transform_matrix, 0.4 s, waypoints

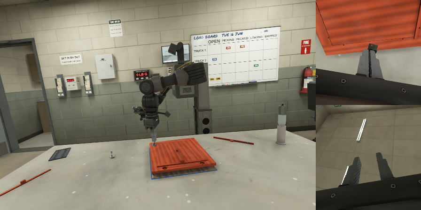R 524 -114 177, 29 79 54, -94 34 0, 34. L 316 600 117, 0 -1 -100, 25 97 -1, 2. Base. Camera 266 1361 428, 2 -99 -16, -100 0 -9
right matrix: 0.183 -0.940 0.287 0.524 0.512 0.340 0.789 -0.114 -0.839 0.002 0.544 0.177; gripper: 0.034
left matrix: -0.969 0.248 0.001 0.316 0.248 0.969 -0.008 0.600 -0.003 -0.008 -1.000 0.117; gripper: 0.002
base: 0.000 0.000 0.000

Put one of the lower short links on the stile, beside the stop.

right matrix: 0.183 -0.940 0.287 0.525 0.513 0.340 0.788 -0.114 -0.839 0.003 0.545 0.177
left matrix: -0.999 -0.035 0.003 0.282 -0.035 0.999 0.003 0.712 -0.003 0.002 -1.000 0.112; gripper: 0.000
